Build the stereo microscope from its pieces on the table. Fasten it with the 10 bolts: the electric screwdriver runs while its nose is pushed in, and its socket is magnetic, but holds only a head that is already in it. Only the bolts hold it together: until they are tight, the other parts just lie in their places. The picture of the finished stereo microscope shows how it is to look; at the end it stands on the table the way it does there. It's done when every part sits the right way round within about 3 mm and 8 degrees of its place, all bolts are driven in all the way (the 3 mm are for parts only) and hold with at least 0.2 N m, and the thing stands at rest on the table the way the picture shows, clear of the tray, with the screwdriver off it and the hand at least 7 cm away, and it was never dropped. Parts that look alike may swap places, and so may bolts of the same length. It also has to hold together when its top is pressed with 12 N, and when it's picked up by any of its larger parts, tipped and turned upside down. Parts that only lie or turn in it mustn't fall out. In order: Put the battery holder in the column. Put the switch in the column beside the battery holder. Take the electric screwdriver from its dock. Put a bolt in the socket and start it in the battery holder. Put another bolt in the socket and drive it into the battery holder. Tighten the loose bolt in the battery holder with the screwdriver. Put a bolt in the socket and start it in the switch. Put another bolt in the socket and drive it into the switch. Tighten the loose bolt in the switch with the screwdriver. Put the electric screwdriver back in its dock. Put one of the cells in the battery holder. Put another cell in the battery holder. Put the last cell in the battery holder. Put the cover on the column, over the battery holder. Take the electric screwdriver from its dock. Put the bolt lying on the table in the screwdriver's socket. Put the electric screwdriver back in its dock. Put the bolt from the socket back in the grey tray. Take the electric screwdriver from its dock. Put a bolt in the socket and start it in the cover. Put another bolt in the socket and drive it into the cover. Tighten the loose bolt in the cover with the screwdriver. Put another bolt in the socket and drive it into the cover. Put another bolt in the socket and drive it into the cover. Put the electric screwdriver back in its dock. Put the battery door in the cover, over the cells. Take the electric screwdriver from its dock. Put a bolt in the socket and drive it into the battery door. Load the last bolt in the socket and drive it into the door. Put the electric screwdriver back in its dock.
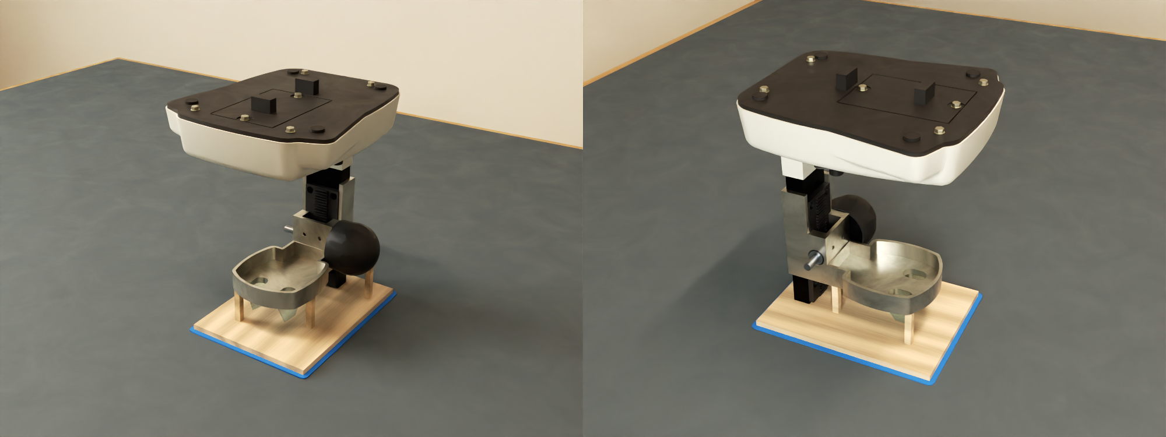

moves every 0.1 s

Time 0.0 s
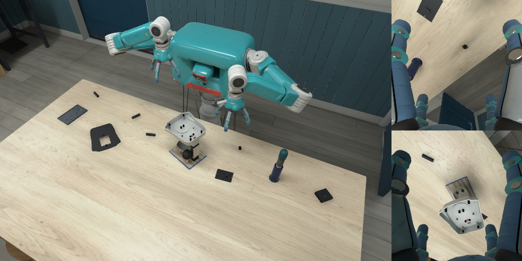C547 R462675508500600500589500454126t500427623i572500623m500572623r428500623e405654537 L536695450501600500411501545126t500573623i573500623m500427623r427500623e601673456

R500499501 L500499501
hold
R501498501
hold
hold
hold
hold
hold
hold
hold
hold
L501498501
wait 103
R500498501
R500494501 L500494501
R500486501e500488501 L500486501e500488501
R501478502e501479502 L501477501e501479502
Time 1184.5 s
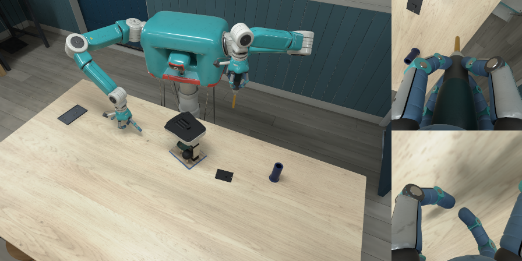C547 R404756497500600500541500591011t500488611i596500608m500512611r405500610e358654531 L539666471501600499420501560022t500517623i516500623m500481622r481500622e604634495

R547498476500470500500 Lt502479487i466497475m506533476r527496483
R546498476500471499500 Lt502479487i466497475m506533476r527496483
R544499476500471499500 Lt502479487i466497475m506533476r527496483
R543500477499472500500 Lt502479487i466497475m506533476r527496483
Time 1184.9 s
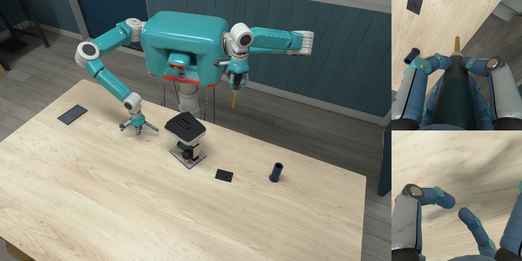C547 R423756487500600501498499600011t500488611i596500608m500512611r405500610e373658518 L539666471501600499420501560022t500517623i516500623m500481622r481500622e604634495

R536501482499478500500e532507481 Lt502479487i466497475m506533476r527496483
R525502488500484500500 Lt502479487i466497475m506533476r527496483
R512501494500491500500 Lt502479487i466497475m506533476r527496483
Lt502479487i466497475m506533476r527496483
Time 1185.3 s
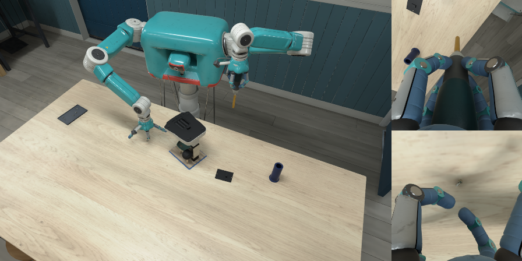C547 R433757482500600501477499597011t500488611i596500608m500512611r405500610e383660512 L539666471501600500420501560022t500517623i516500623m500481622r481500622e604634495

Lt502479487i466497475m506533476r527496483
R500498501 Lt502479487i466497475m506533476r527496483
Lt502479487i466497475m506533476r527496483
Lt502479487i466497475m506533476r527496483
Lt502479487i466497475m506533476r527496483
Lt502479487i466497475m506533476r527496483
Lt502479487i466497475m506533476r527496483
Lt502479487i466497475m506533476r527496483
Lt502479487i466497475m506533476r527496483
Lt502479487i466497475m506533476r527496483
Lt502479487i466497475m506533476r527496483
Lt502479487i466497475m506533476r527496483
Lt502479487i466497475m506533476r527496483
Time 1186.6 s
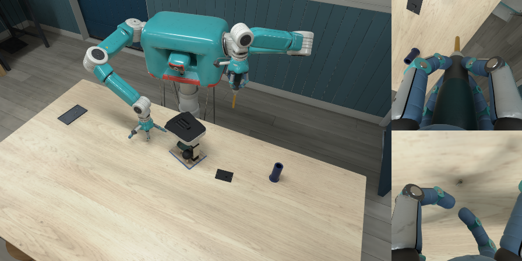C547 R433757482500600501478499597011t500488611i596500608m500512611r405500610e383660512 L539666471501600499420501560022t500517623i516500623m500481622r481500622e604634495

Lt502479487i466497475m506533476r527496483
Lt502479487i466497475m506533476r527496483
Lt502479487i466497475m506533476r527496483
Lt502479487i466497475m506533476r527496483
Lt502479487i466497475m506533476r527496483
Lt502479487i466497475m506533476r527496483
Lt502479487i466497475m506533476r527496483
Lt502479487i466497475m506533476r527496483
Lt502479487i466497475m506533476r527496483
Lt502479487i466497475m506533476r527496483
Lt502479487i466497475m506533476r527496483
Lt502479487i466497475m506533476r527496483
Lt502479487i466497475m506533476r527496483
Lt502479487i466497475m506533476r527496483
Lt502479487i466497475m506533476r527496483
Lt502479487i466497475m506533476r527496483
Lt502479487i466497475m506533476r527496483
R500500500 Lt502479487i466497475m506533476r527496483
R500505500499497500500 Lt502479487i466497475m506533476r527496483
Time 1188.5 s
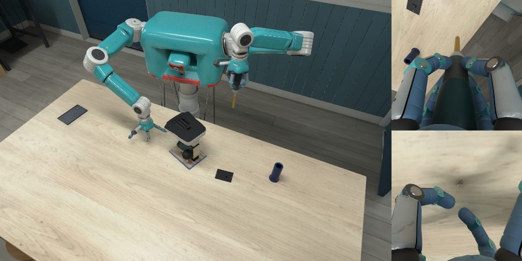C547 R433758482500600500477500597011t500488611i596500608m500512611r405500610e383661512 L539666471501600499420501560022t500517623i516500623m500481622r481500622e604634495

R499511500499493500500 Lt502479487i466497475m506533476r527496483
R499516500500491500500 Lt502479487i466497475m506533476r527496483
R499518500500490500500 Lt502479487i466497475m506533476r527496483
R499515499500493500500 Lt502479487i466497475m506533476r527496483
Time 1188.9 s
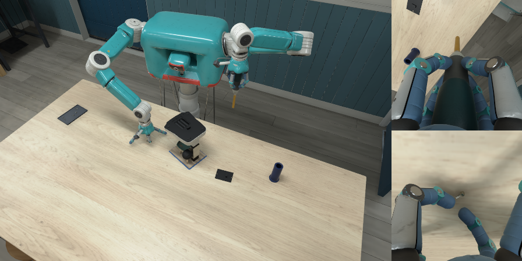C547 R432765481500600500464500593011t500488611i596500608m500512611r405500610e385666512 L539666471501600499420501560022t500517623i516500623m500481622r481500622e604634495

R500510499500497500500 Lt502479487i466497475m506533476r527496483
R501507500 Lt502479487i466497475m506533476r527496483
R501505501 Lt502479487i466497475m506533476r527496483
Lt502479487i466497475m506533476r527496483
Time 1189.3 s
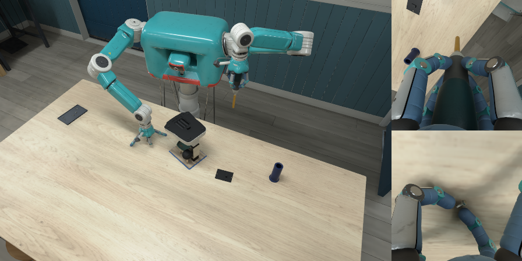C547 R432768481500600500463500593011t500488610i596500608m500512610r405500610e386669512 L539666471501600499420501560022t500517623i516500623m500481622r481500622e604634495

Rt500499501m500500501 Lt502479487i466497475m506533476r527496483
Lt502479487i466497475m506533476r527496483
Lt502479487i466497475m506533476r527496483
Rt500499502 Lt502479487i466497475m506533476r527496483
Rm500501502 Lt502479487i466497475m506533476r527496483
Lt502479487i466497475m506533476r527496483
Rt500498502 Lt502479487i466497475m506533477r527496483
Lt502479487i466497475m506533477r527496483
Lt502479487i466497475m506533476r527496483
Rm500501502 Lt502479487i466497475m506534476r527496483
Lt502479487i466497475m506533476r527496483
Rt500497502 Lt502479487i466497475m506533477r527496483
Lt502479487i466497475m506533477r527496483
Rm500502502 Lt502479487i466497475m506533476r527496483
Lt502479487i466497475m506534476r527496483
Lt502479487i466497475m506533476r527496483
Lt502479487i466497475m506533477r527496483
Lt502479487i466497475m506533477r527496483
Rt500497503 Lt502479487i466497475m506533476r527496483
Rm500503503 Lt502479487i466497475m506534476r527496483
Lt502479487i466497475m506533476r527496483
Lt502479487i466497475m506533477r527496483
Lt502479487i466497475m506533477r527496483
Lt502479487i466497475m506533476r527496483
Lt502479487i466497475m506534476r527496483
Rm500504503 Lt502479487i466497475m506533476r527496483
Rt500496503 Lt502479487i466497475m506533477r527496483
Lt502479487i466497475m506533477r527496483
Lt502479487i466497475m506533476r527496483
R500499501 Lt502479487i466497475m506534476r527496483
R499498501m500504502 Lt502479487i466497475m506533476r527496483
